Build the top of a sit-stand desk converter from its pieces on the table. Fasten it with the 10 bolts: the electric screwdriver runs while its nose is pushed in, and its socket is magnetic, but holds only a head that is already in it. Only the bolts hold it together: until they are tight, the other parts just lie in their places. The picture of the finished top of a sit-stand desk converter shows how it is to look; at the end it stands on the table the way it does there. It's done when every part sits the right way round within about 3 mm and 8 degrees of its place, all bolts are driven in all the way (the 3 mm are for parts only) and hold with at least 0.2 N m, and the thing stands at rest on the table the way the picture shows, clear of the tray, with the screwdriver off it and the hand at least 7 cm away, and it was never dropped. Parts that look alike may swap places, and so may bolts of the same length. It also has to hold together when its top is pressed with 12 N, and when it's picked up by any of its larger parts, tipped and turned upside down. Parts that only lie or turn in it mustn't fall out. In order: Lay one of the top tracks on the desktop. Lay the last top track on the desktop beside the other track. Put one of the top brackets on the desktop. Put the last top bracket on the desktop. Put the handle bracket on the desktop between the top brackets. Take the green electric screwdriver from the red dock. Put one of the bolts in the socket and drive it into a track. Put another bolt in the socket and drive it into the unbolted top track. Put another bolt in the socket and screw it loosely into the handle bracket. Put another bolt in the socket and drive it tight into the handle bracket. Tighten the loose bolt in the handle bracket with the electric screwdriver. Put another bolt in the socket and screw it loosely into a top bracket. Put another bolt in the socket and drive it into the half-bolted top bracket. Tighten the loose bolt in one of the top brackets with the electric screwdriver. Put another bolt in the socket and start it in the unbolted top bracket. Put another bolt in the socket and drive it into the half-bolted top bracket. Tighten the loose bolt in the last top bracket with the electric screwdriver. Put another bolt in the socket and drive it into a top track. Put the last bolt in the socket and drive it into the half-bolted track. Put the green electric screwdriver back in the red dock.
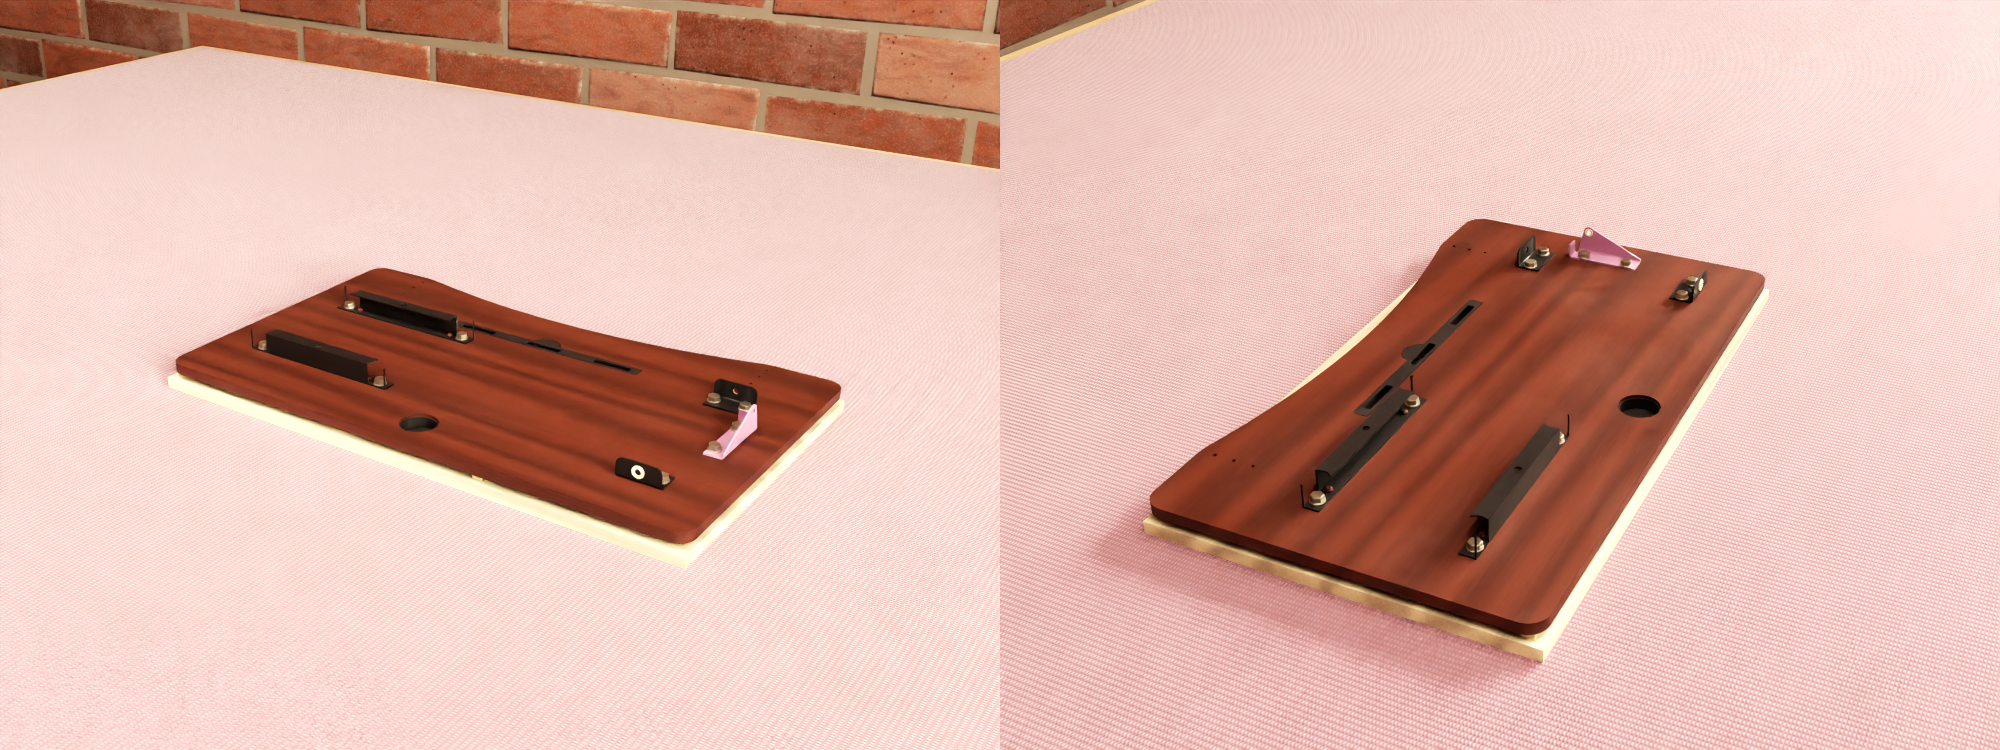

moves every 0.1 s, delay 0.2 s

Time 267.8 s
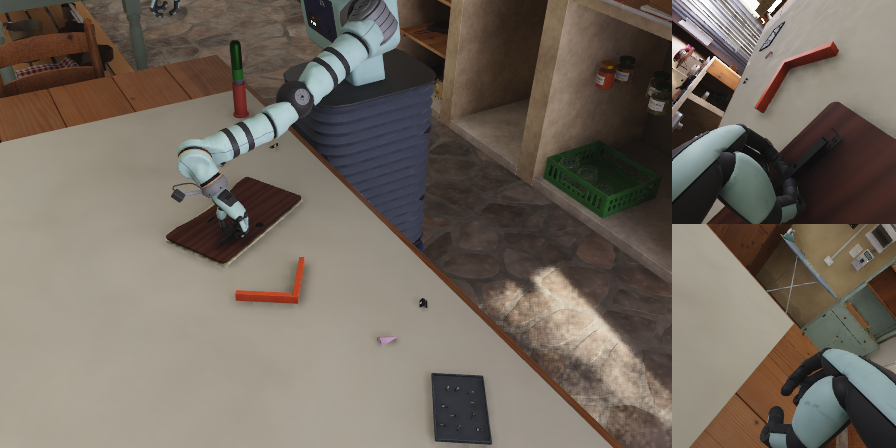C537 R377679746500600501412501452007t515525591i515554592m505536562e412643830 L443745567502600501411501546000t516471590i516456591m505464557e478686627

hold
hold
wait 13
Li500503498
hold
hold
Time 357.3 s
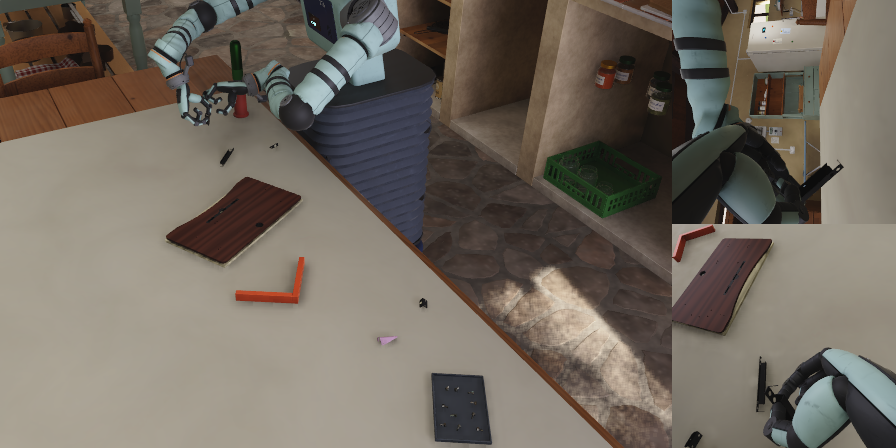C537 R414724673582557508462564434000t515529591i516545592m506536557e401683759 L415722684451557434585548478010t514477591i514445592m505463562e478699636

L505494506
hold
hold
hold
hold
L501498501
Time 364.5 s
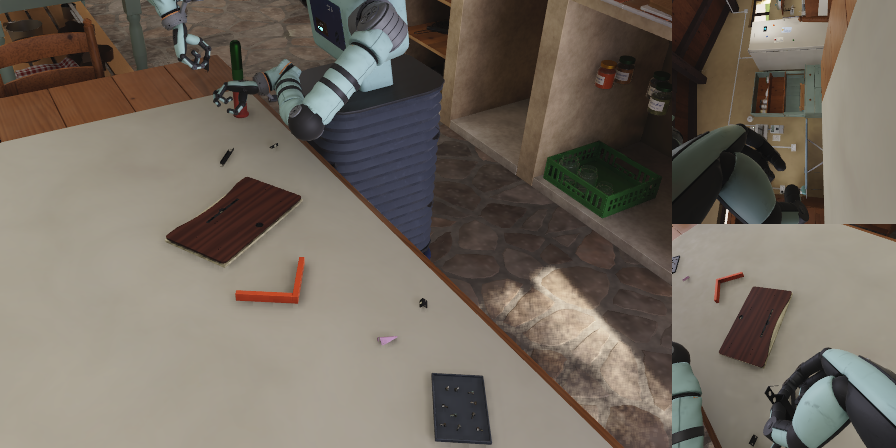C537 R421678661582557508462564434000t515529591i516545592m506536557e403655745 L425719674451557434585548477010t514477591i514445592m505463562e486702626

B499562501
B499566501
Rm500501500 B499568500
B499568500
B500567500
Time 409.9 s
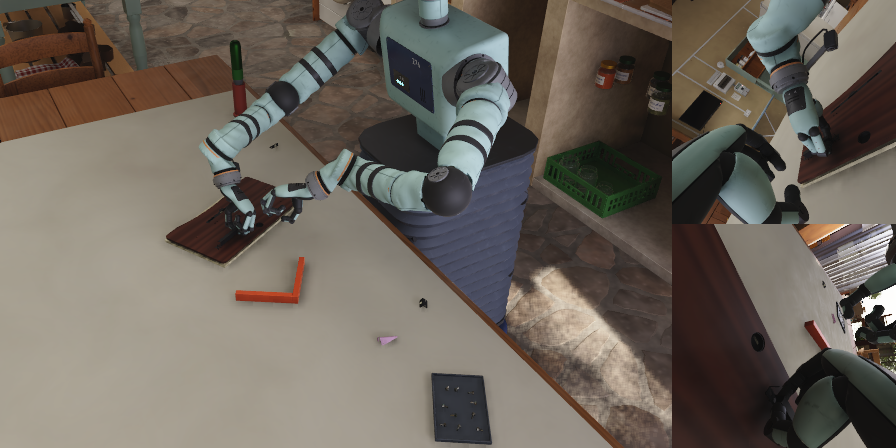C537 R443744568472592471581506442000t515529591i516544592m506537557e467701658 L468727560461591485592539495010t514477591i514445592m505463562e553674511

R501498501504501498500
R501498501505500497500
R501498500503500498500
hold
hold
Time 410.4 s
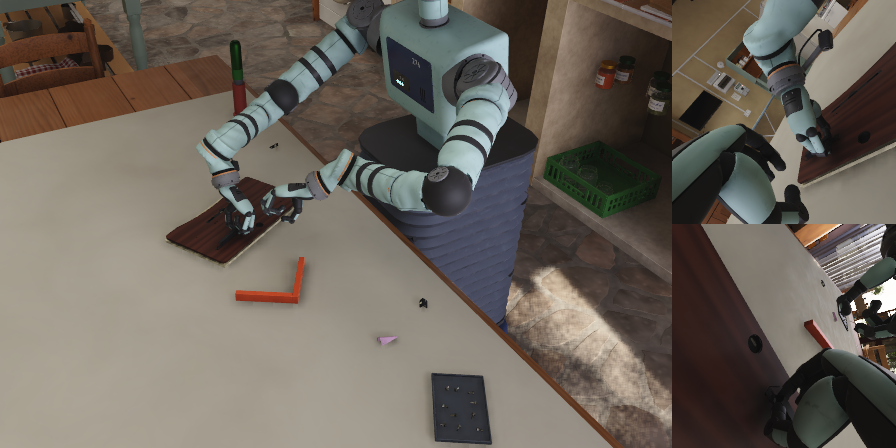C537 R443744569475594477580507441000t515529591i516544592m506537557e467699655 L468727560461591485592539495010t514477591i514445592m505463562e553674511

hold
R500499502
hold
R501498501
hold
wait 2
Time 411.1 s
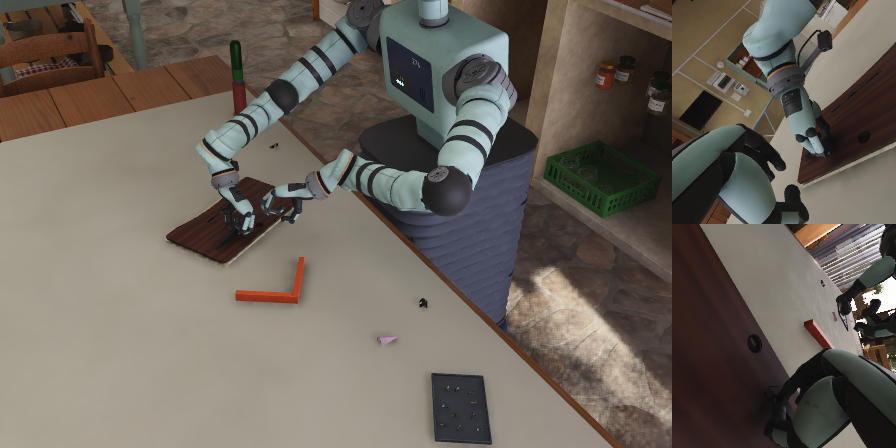C537 R443744568475594477580507441000t515529591i516544592m506537557e467698655 L468727560461591485592539495010t514477591i514445592m505463562e553674511

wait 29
Rt500504498
Rt500502499i500498499
Rt500501500i500499500
Rt500499500i500501500
Rt500498500i500502500
Rt500497500i500503500
Rt500497500i499503500
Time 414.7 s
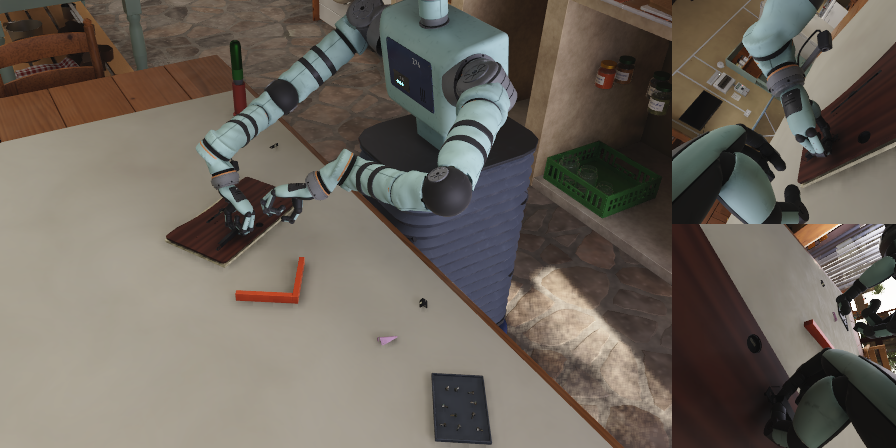C537 R443744568475594477580507441000t514529591i516545592m506537557e467698655 L468727560461591485592539495010t514477591i514445592m505463562e553674511

Rt500492501i499510500m500500502
Rt500492500i499511499m500499503
Rt500496500m500499503
Rt500499499m500500503
Rm500500503
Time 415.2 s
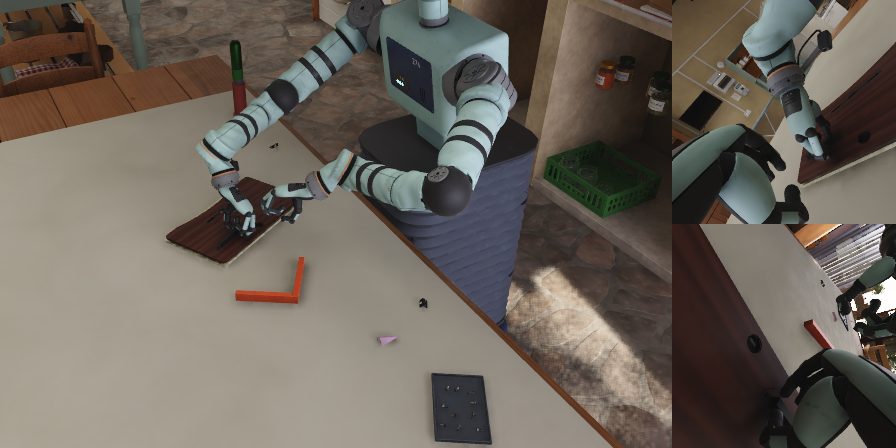C537 R443744568475594477580507441011t514522591i515554592m506537558e467698655 L468727560461591485592539495010t514477591i514445592m505463562e553674511

hold
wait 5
R500498502
R500496502
R500494502
R499490502
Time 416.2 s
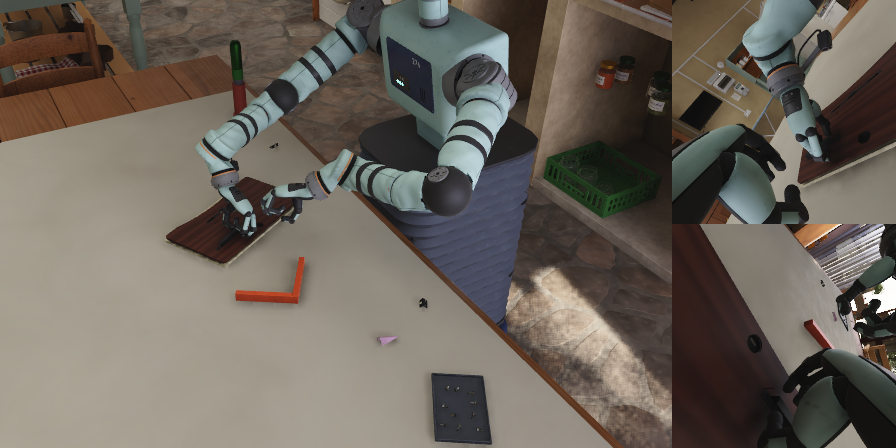C537 R443744569475594477580507441014t514521590i514558591m506536562e467698655 L468727560461591485592539495010t514477591i514445592m505463562e553674511

R499486502
R500483502
R501481501
R501484501
R501488501
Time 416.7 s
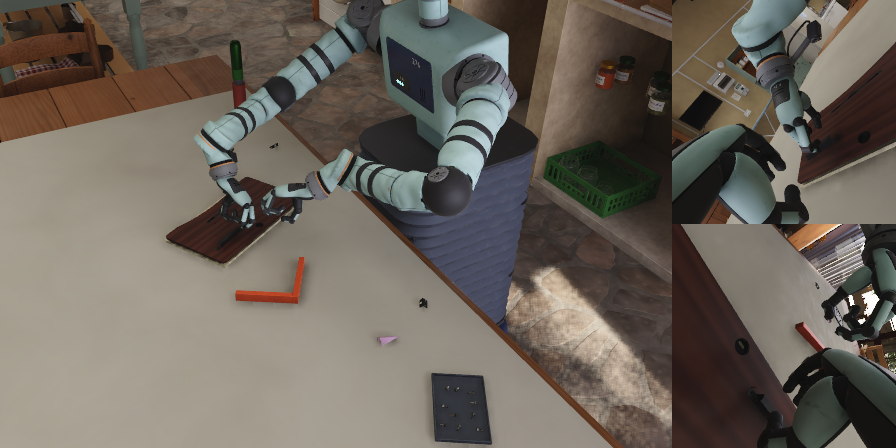C537 R443738569475594477580507441014t514521590i514558591m506536562e465697656 L468727560461591485592539495010t514477591i514445592m505463562e553674511

R500493501
hold
R501498501
hold
hold
hold
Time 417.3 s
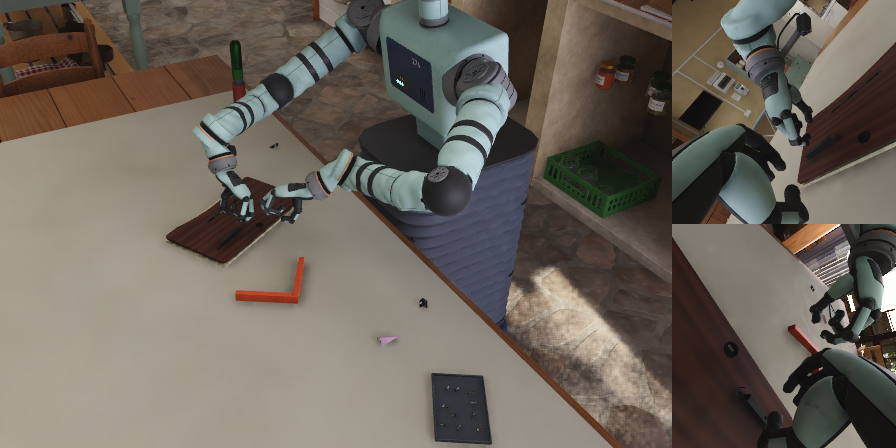C537 R443734569475594477580507441014t514521590i514558591m506536562e464695656 L468727560461591485592539495010t514477591i514445592m505463562e553674511

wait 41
Rt500501500i500498500
R500501500501498498500t500502500
R499505499501496496500t500506498i500494498m500500498
R499508498501495495500t501511496i502491496m500500497
R499512498502495495500i502492497
R499512498502495496500t500497502i499504502m500500502
R500511499502496497500
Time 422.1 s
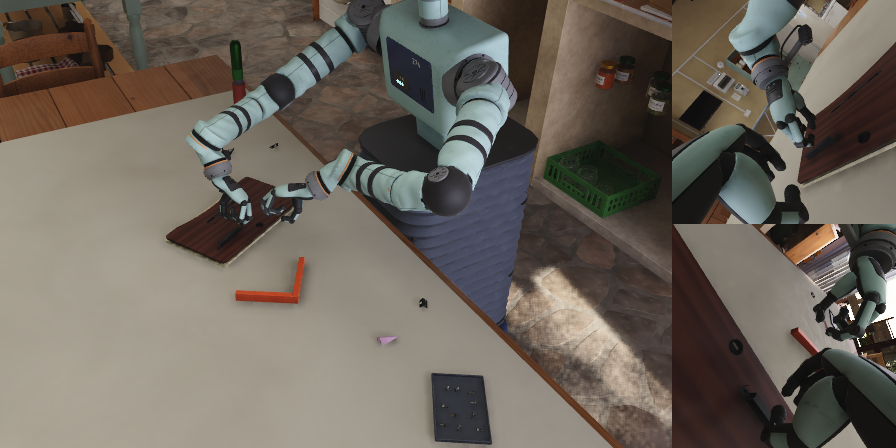C537 R442737568483596478584503446002t515528588i516551589m506536560e465693652 L468727560461591485592539495010t514477591i514445592m505463562e553674511

R501509500
R502506502
R502504502
R501502502
L500499501
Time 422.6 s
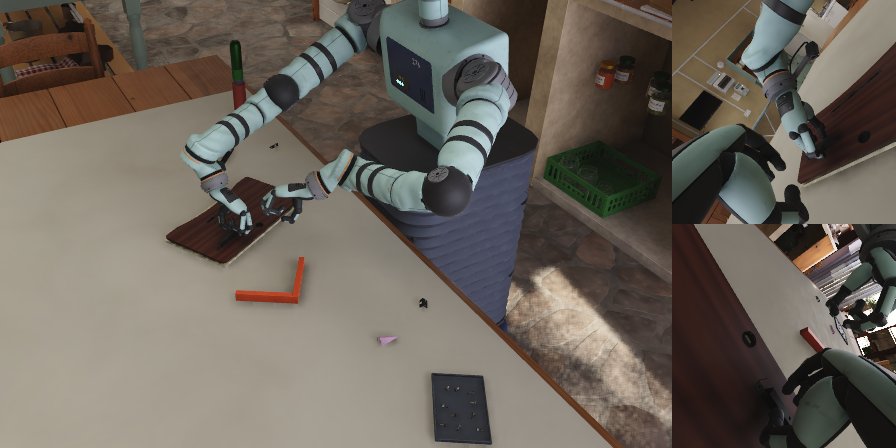C537 R442743567488597479587500450010t514524591i514556592m506536562e468690644 L468727560461591485592539495010t514477591i514445592m505463562e553674511

hold
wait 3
R501499502
R500501502499500500500
hold
R501500502
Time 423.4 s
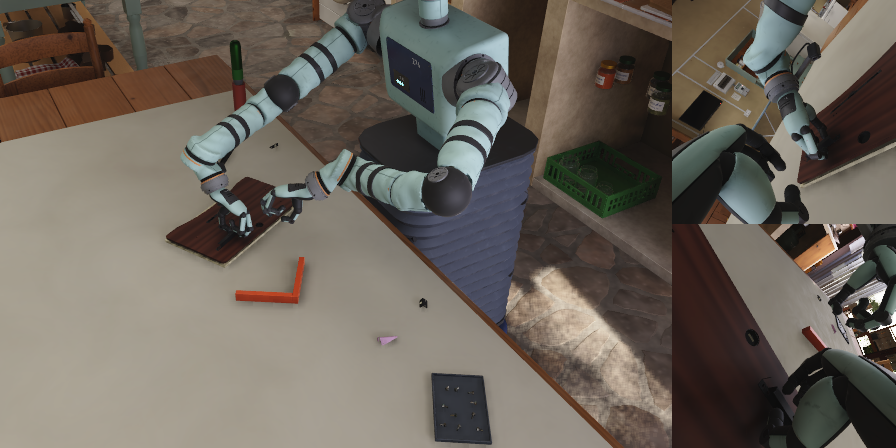C537 R442744567487597479587501450010t514523591i514556592m506536562e468690644 L468727560461591485592539495010t514477591i514445592m505463562e553674511

hold
R502499502
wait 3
Ri500500501
Re504500494
Rt500499500
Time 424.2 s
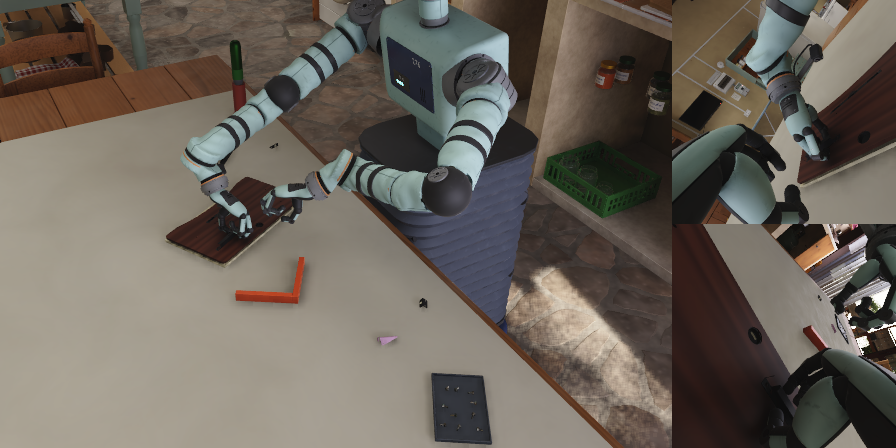C537 R442745567488597478587500450010t514523591i514556591m506536562e468690643 L468727560461591485592539495010t514477591i514445592m505463562e553674511

R501497502
R501495502
hold
hold
Rt500502500i500497499
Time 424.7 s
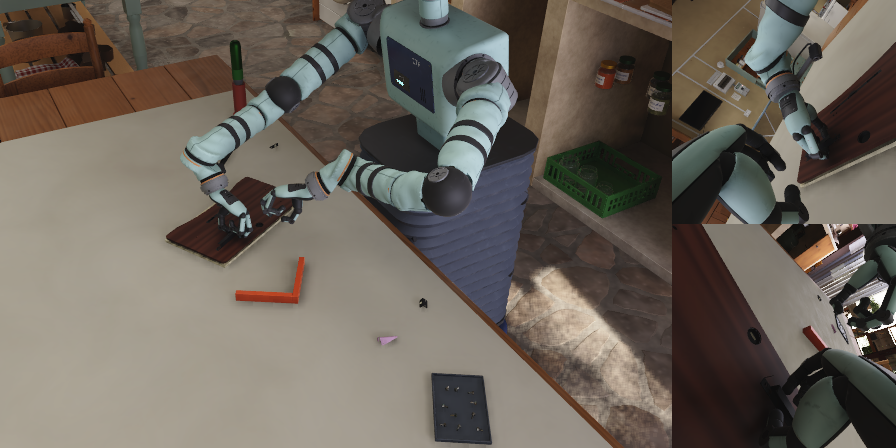C537 R442744567488597479587500450011t514523591i514556592m506536562e469691643 L468727560461591485592539495010t514477591i514445592m505463562e553674511

Rt500505500i500494500
Ri501494500
Ri501495500
Rt500502500i501494500
Ri500494500
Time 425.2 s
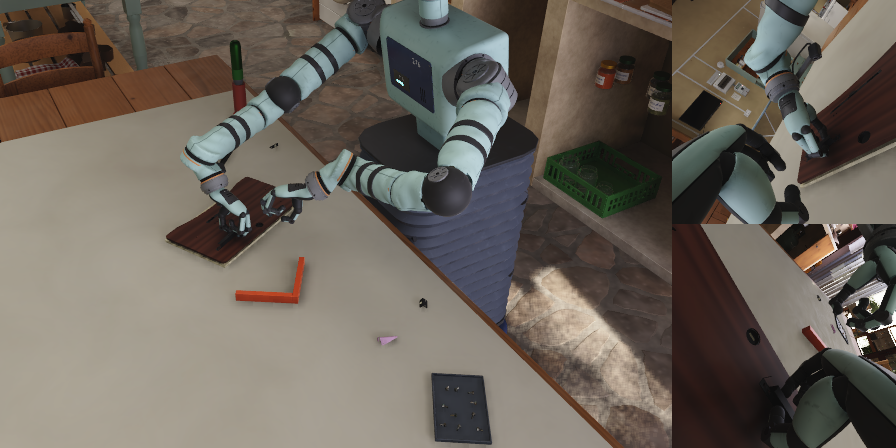C537 R442744567488597479587500450004t514527591i515551592m506536562e469691643 L468727560461591485592539495010t514477591i514445592m505463562e553674511

Rt500502500i500495500
Rt500503500i500496499
Rt500500499i500498499
Rt501502498i501497498m500500498
Rm500500497
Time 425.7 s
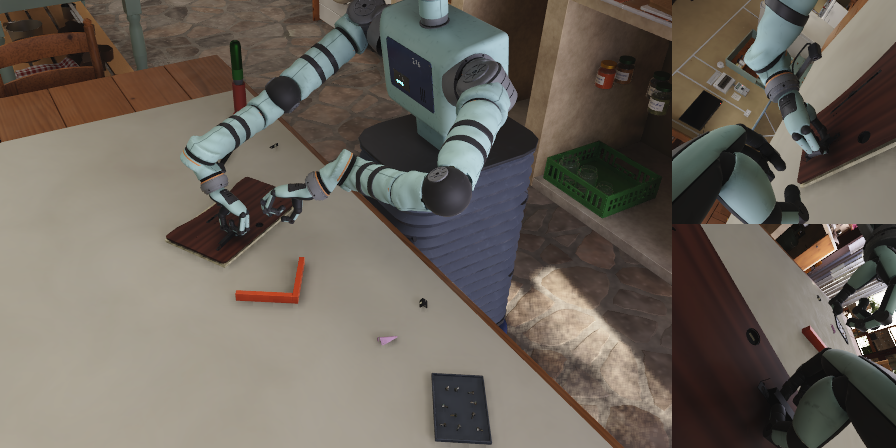C537 R442744567488597479587500450000t514528591i516545592m506536562e469691643 L468727560461591485592539495010t514477591i514445592m505463562e553674511

Rt501504498i501497498
Rt500504499m500500497
hold
Rt500503499i500497499m500500498
Rm500500498
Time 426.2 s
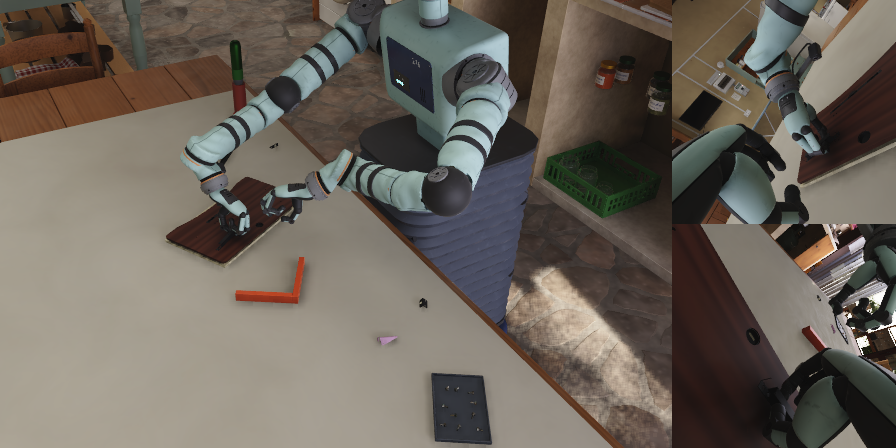C537 R442744567488597479587500450000t515528591i516544592m506537559e469691643 L468727560461591485592539495010t514477591i514445592m505463562e553674511

hold
hold
hold
R501496502
R501495502
R502496502
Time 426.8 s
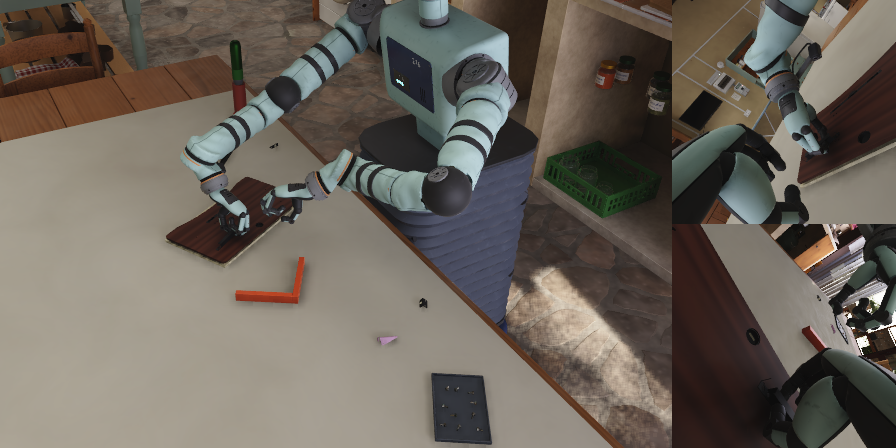C537 R442744567488597479587500450000t515528591i516544592m506537556e469691643 L468727560461591485592539495010t514477591i514445592m505463562e553674511

hold
hold
hold
R501498501
hold
hold
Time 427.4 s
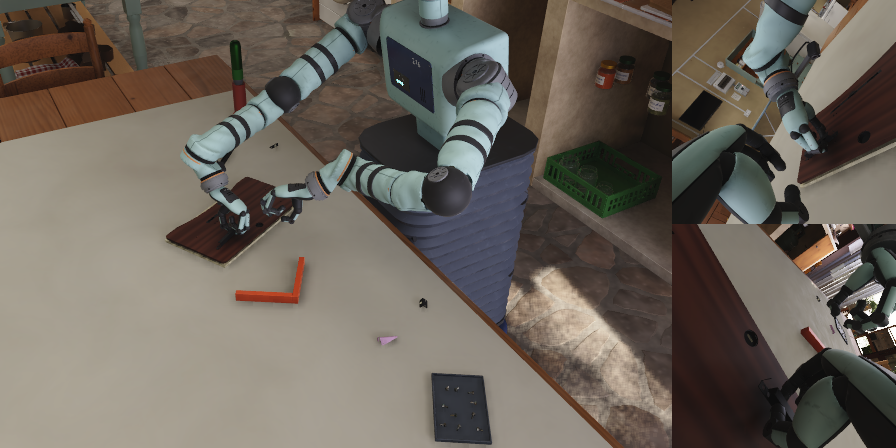C537 R442744567488597479587500450000t515528591i516544592m506537556e469691644 L468727560461591485592539495010t514477591i514445592m505463562e553674511

hold
hold
hold
hold
hold
hold
hold
hold
hold
hold
hold
Rt500504498
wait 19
Ri500498499
hold
hold
hold
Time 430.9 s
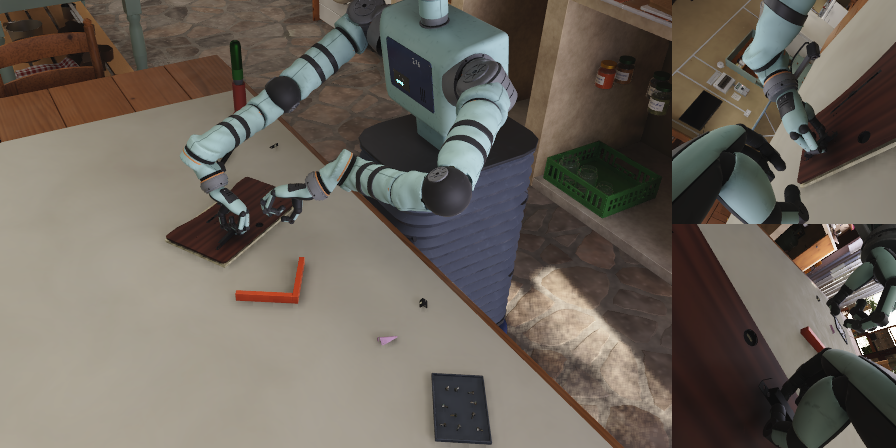C537 R442744567488597479587500450000t515528591i516544592m506537556e469691643 L468727560461591485592539495010t514477591i514445592m505463562e553674511

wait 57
R502498502499501500500
R503499501495504499500
R503501501492507498500
R502500502494505499500
hold
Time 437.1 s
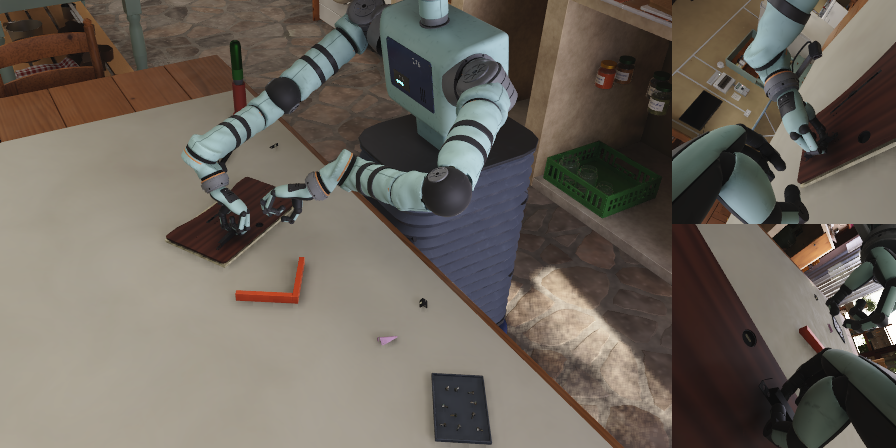C537 R442744567488596476585498448000t515528591i516544592m506537556e469693646 L468727560461591485592539495010t514477591i514445592m505463562e553674511

hold
hold
hold
hold
hold
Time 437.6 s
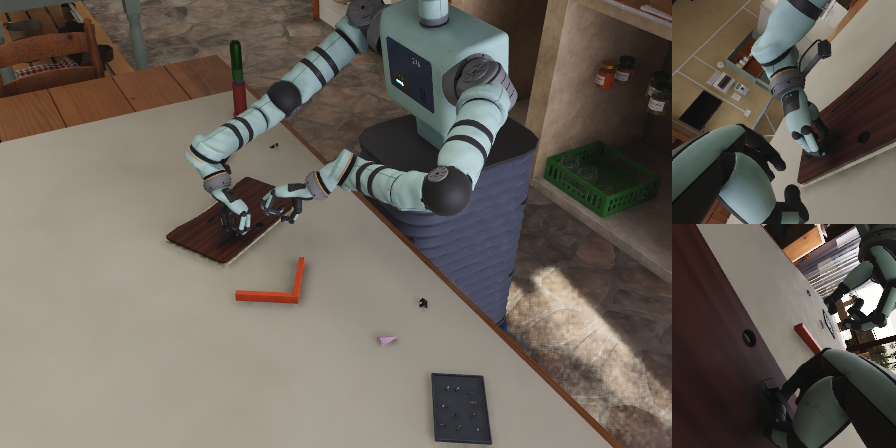C537 R443744567487595472583494444000t515528591i516544592m506537556e469697649 L468727560461591485592539495010t514477591i514445592m505463562e553674511

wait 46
R501499501
R501500501
hold
R501499501
R501499501
R501499501
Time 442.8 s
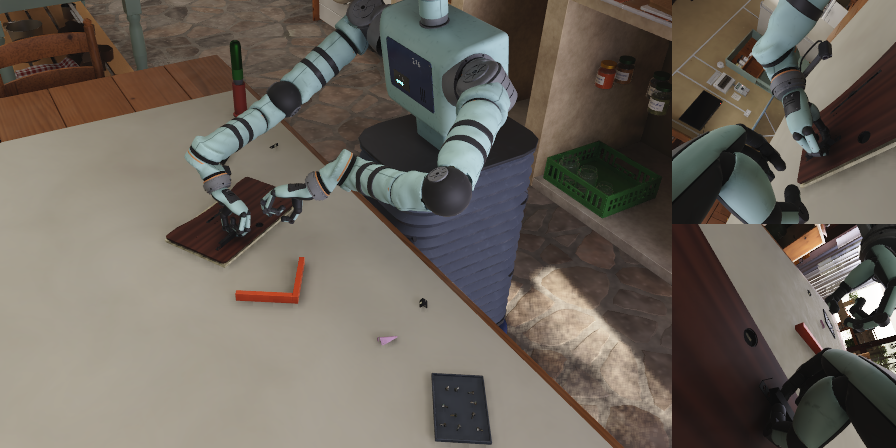C537 R443745567487595472583494444000t515528591i516544592m506537556e469697649 L468727560461591485592539495010t514477591i514445592m505463562e553674511

hold
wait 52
R501498501
Rt500502499i500499500
Rt500501500i500499500
Rt500499500i500501500
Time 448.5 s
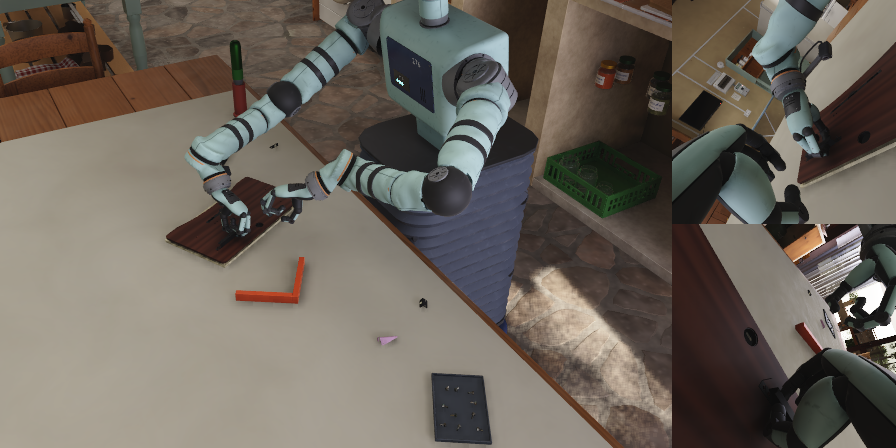C537 R443745567487595472583494444000t515528591i516544592m506537556e469697649 L468727560461591485592539495010t514477591i514445592m505463562e553674511

Rt500498500i500502500
Rt500497500i500503500
Rt500497500i500503500
Rt499492501i498510500m500500502
Rt499492501i498511500m500500504
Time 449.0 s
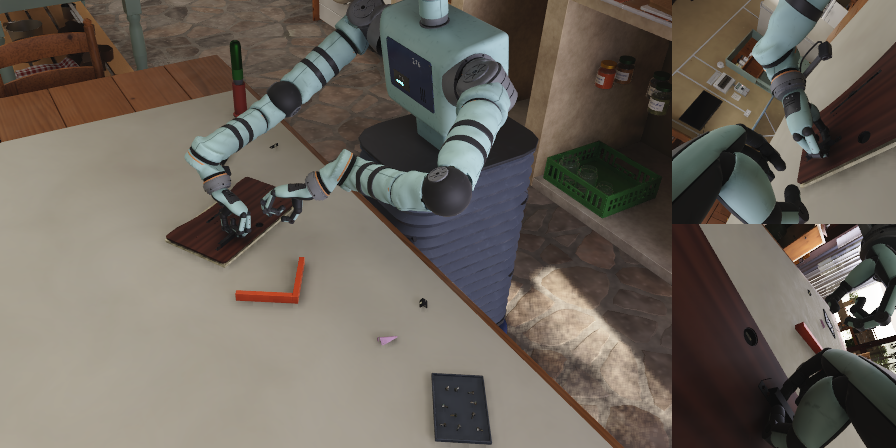C537 R443745567487595472583494444002t515526591i516546592m506537556e469697649 L468727560461591485592539495010t514477591i514445592m505463562e553674511

Rt500493501m500500505
R501498502t500495500
Rt500497499
Rt500498499
Rt500500499
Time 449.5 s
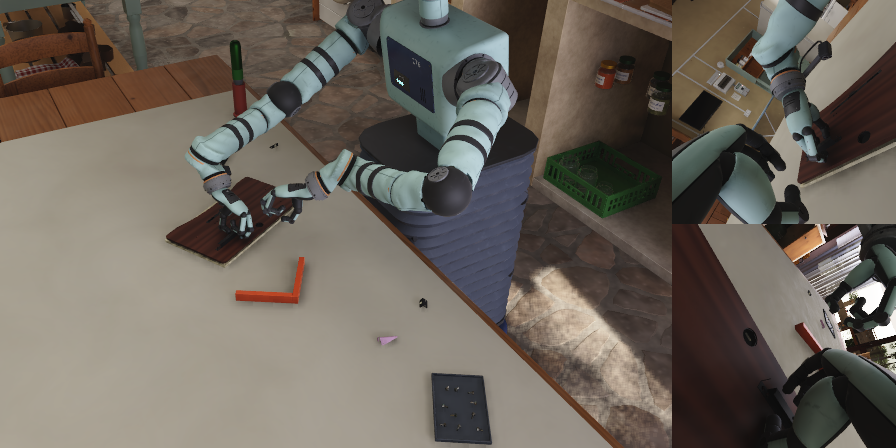C537 R443745567487595472583494444017t514517591i514558592m506536561e469697649 L468727560461591485592539495010t514477591i514445592m505463562e553674511

Rt500503500
Rt500504500m499500501
hold
hold
hold
R500497502t500501500
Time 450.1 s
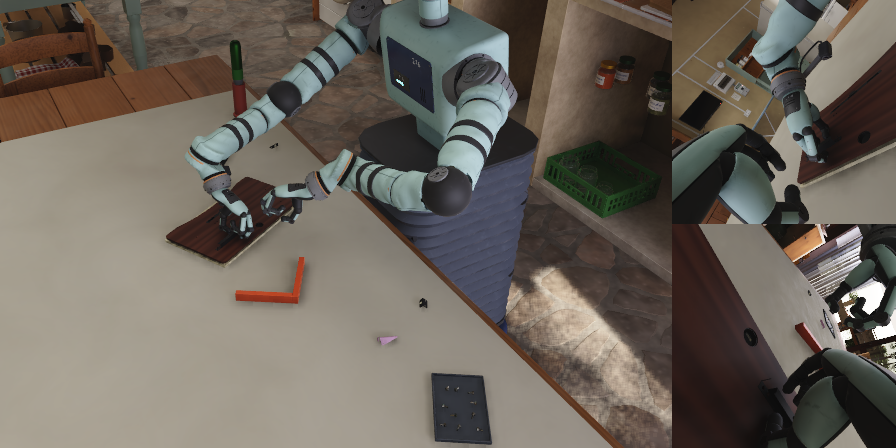C537 R443745567487595472583494444014t514520590i514558592m505536562e469697649 L468727560461591485592539495010t514477591i514445592m505463562e553674511

R499495503
R499491503
R500486502
R500483502
R500482501
R501484501
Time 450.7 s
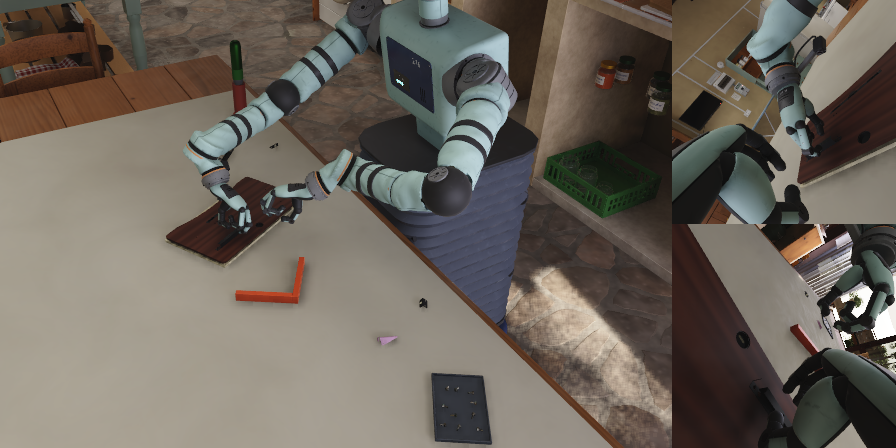C537 R442741567487595472583495444013t514521590i514558592m505536562e468696650 L468727560461591485592539495010t514477591i514445592m505463562e553674511

R501487501
R501492502
R501496502
hold
hold
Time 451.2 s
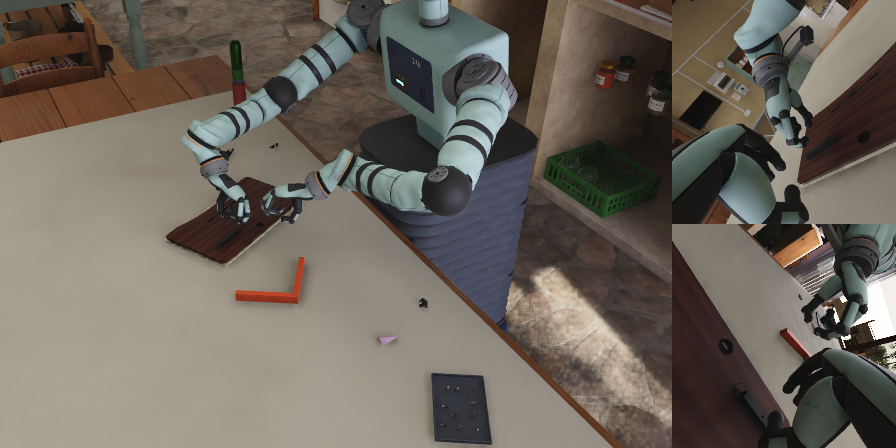C537 R442735567487595472583494444013t514521590i514558592m505536562e466695651 L468727560461591485592539495010t514477591i514445592m505463562e553674511

hold
hold
hold
hold
hold
hold
hold
hold
hold
hold
hold
R501498501
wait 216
R501495501
R501490501
R501481502
R501473502
R501466501
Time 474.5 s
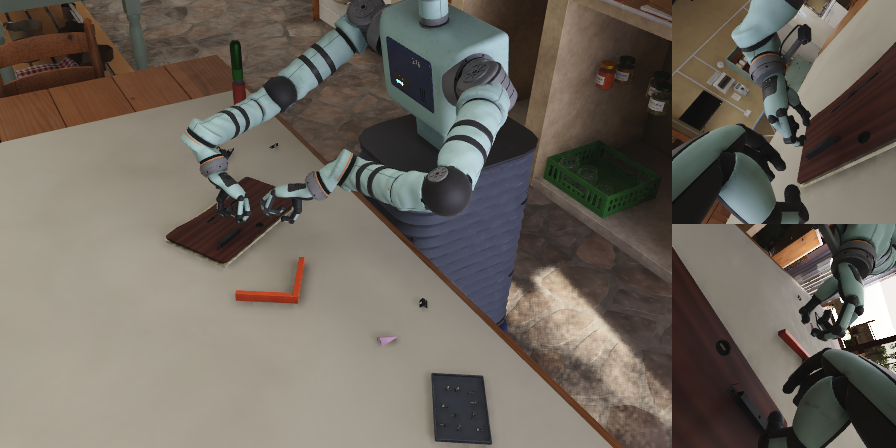C537 R442733567487595472583495444013t514521590i514558592m505536562e466694651 L468727560461591485592539495010t514477591i514445592m505463562e553674511

R501460501
R502458501
R502457500
R501457500
R500458501
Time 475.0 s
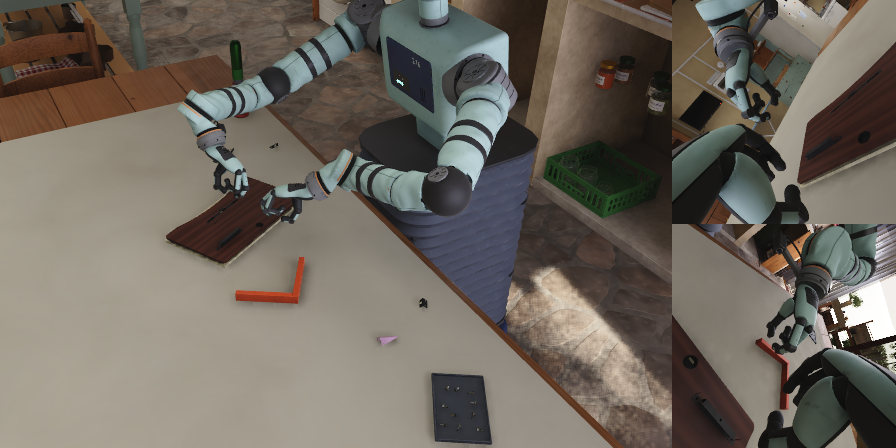C537 R442714567487595472583495444013t514521590i514558592m505536562e462688652 L468727560461591485592539495010t514477591i514445592m505463562e553674511

R500458502
R501458502
R501461501
R501465501
R501473501
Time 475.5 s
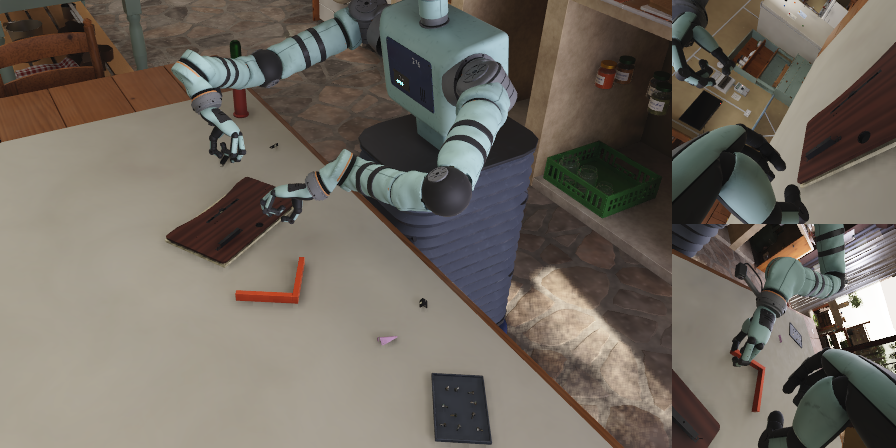C537 R442692567487595472583495444013t514521590i514558592m505536562e457675651 L468727560461591485592539495010t514477591i514445592m505463562e553674511

R501483501
R501490501
hold
hold
hold
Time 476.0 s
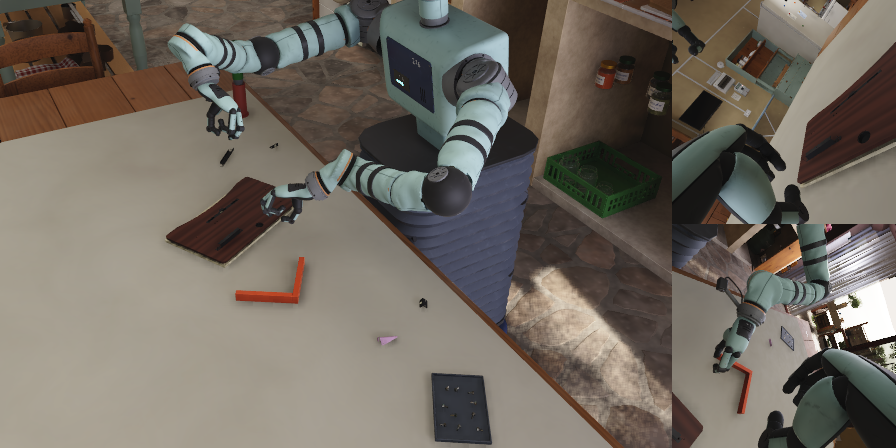C537 R442680567487595472583495444013t514521590i514558592m505536562e456668649 L468727560461591485592539495010t514477591i514445592m505463562e553674511

hold
B500498500
B500490500
B500479500
B501468501
B501457501
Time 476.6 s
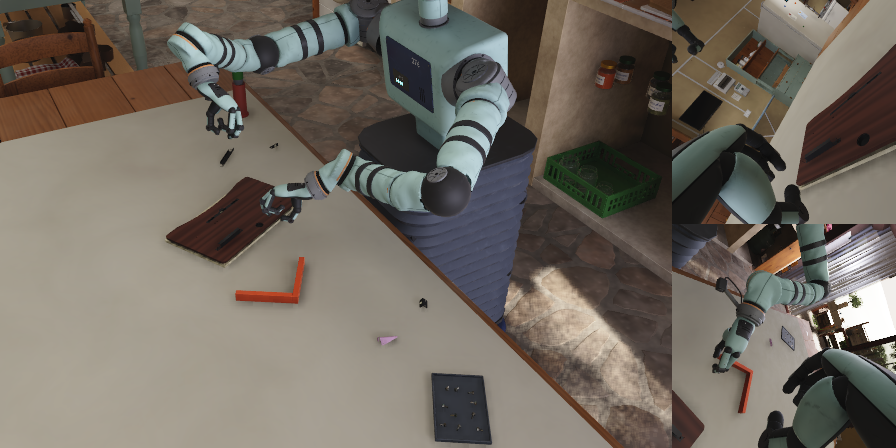C537 R441679568487595472583495444013t514521590i514558592m505536562e455667651 L467727561461591486592539495010t514477591i514445592m505463562e552674513

R498499505 B501449500
B501443500
B501438501
B501436501
B501437500
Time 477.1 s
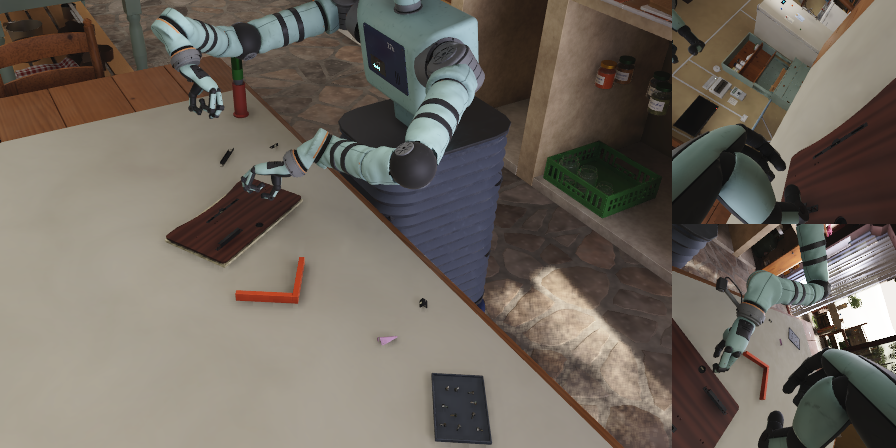C537 R427680593487595472583495444013t514521590i514558592m505536562e443668672 L453727586461591485592539495010t514477591i514445592m505463562e540674534

B501439500
B501443501
B501450501
B501460500
B500470500
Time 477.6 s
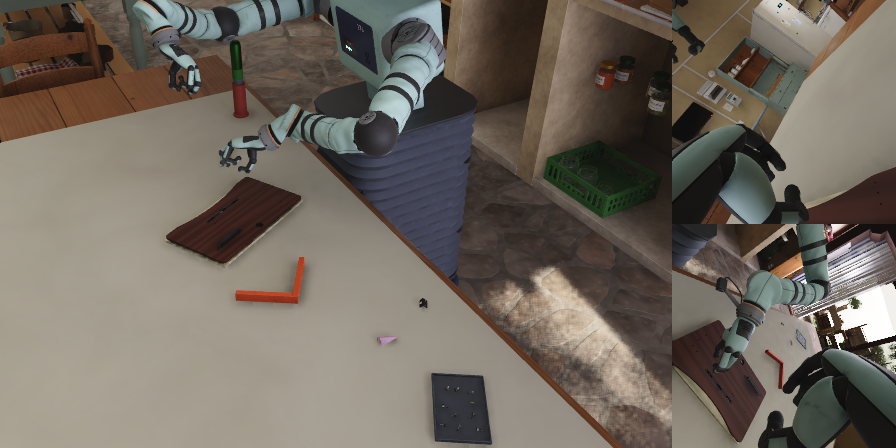C537 R410680622487595471583494445013t514521590i514558592m505536562e426667701 L436727615461591485592539495010t514477591i514445592m505463562e524674563

B500481500
B500492500
L503499498500500500500
L502499498
hold
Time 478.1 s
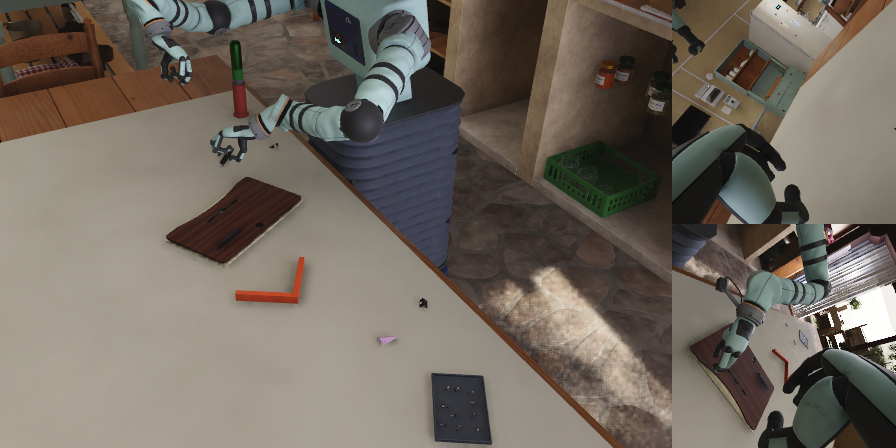C537 R404679632487595471583494445013t514521590i514558592m505536562e419667714 L431727625461591485592539495010t514477591i514445592m505463562e517674576

hold
hold
hold
hold
hold
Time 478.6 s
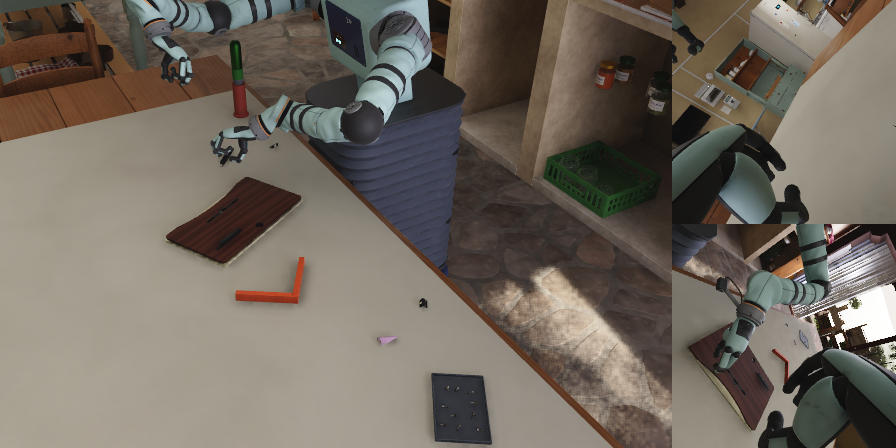C537 R405680631487595472583495445013t514521590i514558592m505536562e419667714 L431727624461591485592539495010t514477591i514445592m505463562e516674576

hold
hold
hold
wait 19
R501496503500502500500 L500499504500500499500t500501500i500499500
R502491505500504499500 L499499508500501498500
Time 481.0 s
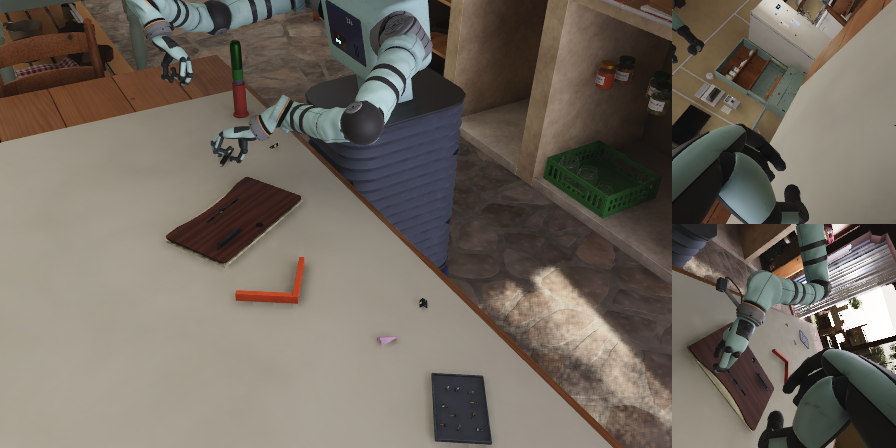C537 R405680631487595472583495445013t514521590i514558592m505536562e419667714 L431727624461591485592539495010t514477591i514445592m505463562e517674576

R502485509500509497500 L497500516501502495500i500499500
R501478514500514495500 L496501525502504492500
R497475522500519493500 L494501532503505489500
R493477529500522492500 L493502538503505487500e466491517
R489482535501524492500 L493503542504506487500
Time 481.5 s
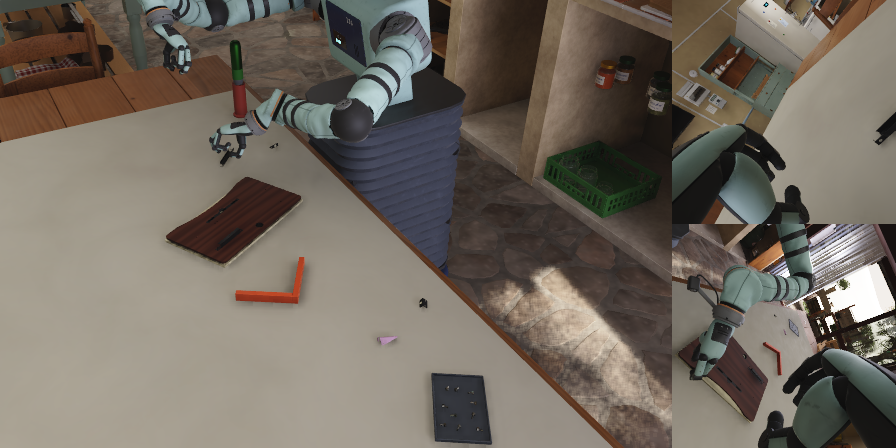C537 R405672636487596474572491431013t514521590i514558592m505536562e417667719 L430728632470595488595530492012t514478591i514443592m505463562e511674578

R485489540501525492500 L493503542504507487500
R484493543501525493500 L494504538504506487500
R483495544502525493500 L495507533504505489500e475496522
R483495543502526493500 L496510525503504492500
R483495541502526494500 L498511516502503495500
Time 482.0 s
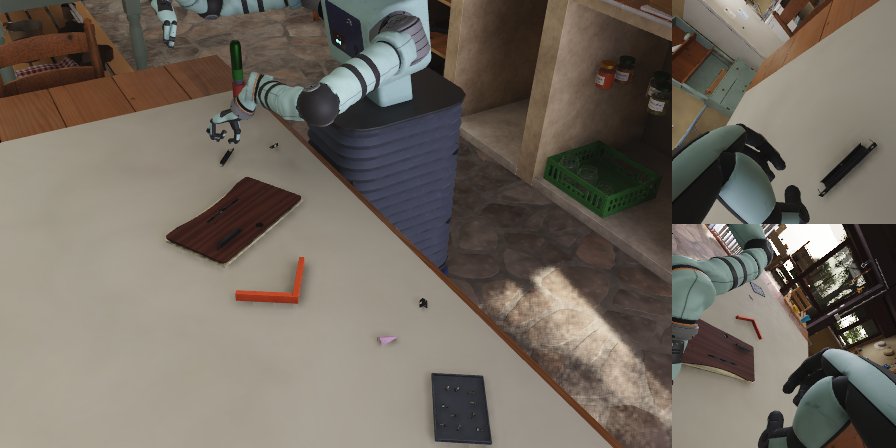C537 R397666657490598481530485406013t514521590i514558592m505536562e411666741 L426731654493600497598506483012t514478591i514443592m505463562e493670589

R483495541502525494500 L499510508502501498500
R482495541503525494500e506492535 L501508503
R483495541503526495500 L501504500
R485497541503526496500
R491501540503525496500
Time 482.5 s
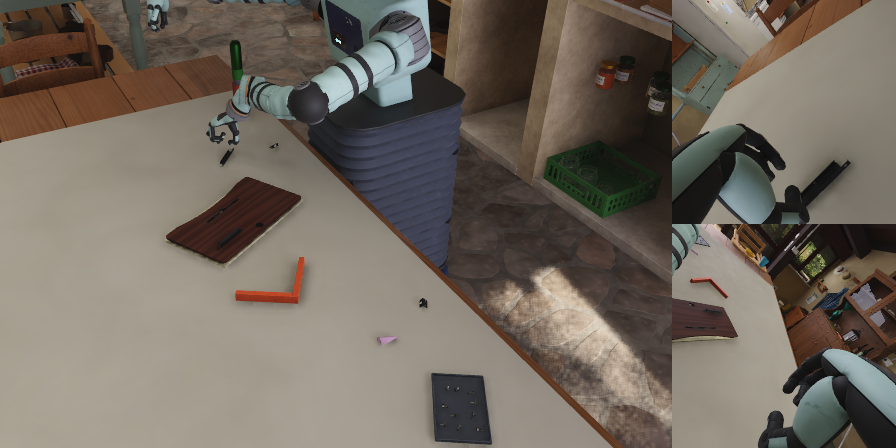C537 R387664681494599489479488403013t514521590i514558592m505536562e413663765 L425737661500600501598500479012t514478591i514443592m505463562e488672596

R500507537503526496500 L502499500
R510514533503526497500
R518520530504526497500
R521522527504524497500e516490525
R520521523503521497500 Le499498501
